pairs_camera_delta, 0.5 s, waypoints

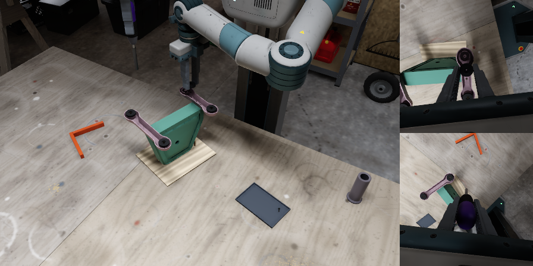R -199 -308 1052, 0 72 69, 1 -69 72, 33. L -31 -168 1217, 0 71 70, 70 -50 51, 31. Base. Camera 976, 0 -72 -70

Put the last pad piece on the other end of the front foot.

R: position x=+0 y=-1 z=+0 rotation rx=+0.4 ry=+0.0 rz=+0.0 grip=-10 | L: position x=-18 y=+5 z=+31 rotation rx=+0.7 ry=-0.4 rz=+0.4 grip=-31 | base forward=+0 left=+0 turn_left=+0.0
